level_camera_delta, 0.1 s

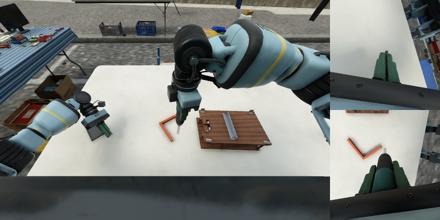R 55 317 241, 2 100 1, 20 0 -98, 33. L -281 538 270, 58 59 -56, -39 -40 -83, 2. Base. Camera 608, 0 78 62, 100 0 0

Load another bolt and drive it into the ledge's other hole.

R449494487500496501467 L525494494499514467501
